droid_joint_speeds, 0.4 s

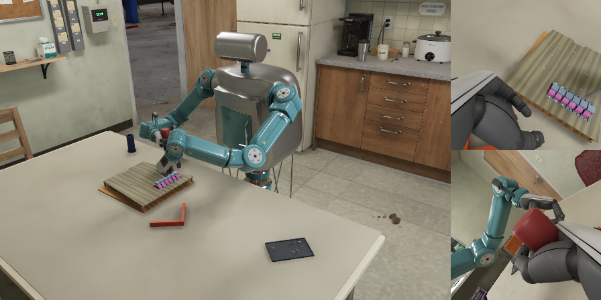R joints 28 38 -25 104 122 -64 19, 393 -79 229, -62 78 -2, 78 62 -7, 0, tips 34 65 102, 20 39 66, 6 39 66. L joints 65 12 -37 75 70 -99 34, 510 35 179, -66 -34 -68, -74 44 50, 14, tips 15 -26 124, 15 -68 125, 7 -44 74. Torso joints 268. Base. Camera 1231 1204 899, -58 -69 -43, -75 66 -3

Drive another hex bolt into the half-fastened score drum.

[0.00, 0.01, 0.01, 0.00, 0.02, -0.03, -0.02, 1.00, 0.000, 0.000, 0.000, 0.000, 0.000, 0.000, 0.000, 0.000, 0.000, 0.00, 0.00, 0.00, 0.00, 0.00, 0.00, 0.00, 0.85, 0.000, 0.000, 0.000, 0.000, 0.000, 0.000, 0.000, 0.000, 0.000, 0.000, 0.000, 0.000, 0.000]
